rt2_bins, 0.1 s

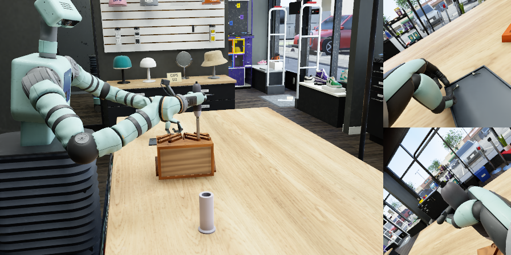R 598 -188 300, 28 96 3, 96 -28 -1, 0, tips 11 47 97, 18 25 96, 5 35 64. L 557 225 15, 10 -35 -93, -99 5 -12, 0, tips 14 -30 91, 15 -49 92, 5 -36 62. Base. Camera 355 -1507 543, 16 95 -27, 99 -17 -3

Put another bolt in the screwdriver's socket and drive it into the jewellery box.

0 128 128 128 128 128 128 255 128 128 128 128 128 128 128 128 128 129 126 127 127 127 131 255 128 128 128 128 128 128 128 128 128 128 128 128
